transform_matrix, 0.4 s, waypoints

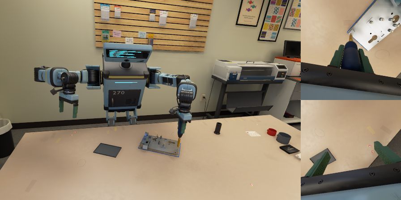R 454 -382 232, 12 -12 -98, -71 -70 0, 110. L 664 261 191, 1 1 -100, -100 -1 -1, 34. Base. Camera 1467 -184 731, -89 27 -38, 26 96 7
right matrix: 0.693 -0.710 0.125 0.454 -0.699 -0.704 -0.124 -0.382 0.176 -0.001 -0.984 0.232; gripper: 0.110
left matrix: 0.006 -1.000 0.006 0.664 -1.000 -0.006 0.007 0.261 -0.007 -0.006 -1.000 0.191; gripper: 0.034
base: 0.000 0.000 0.000

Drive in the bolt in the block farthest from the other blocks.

right matrix: 0.693 -0.710 0.125 0.453 -0.699 -0.704 -0.124 -0.382 0.176 -0.002 -0.984 0.232
left matrix: 0.006 -1.000 0.005 0.665 -1.000 -0.006 0.008 0.260 -0.008 -0.006 -1.000 0.182; gripper: 0.000
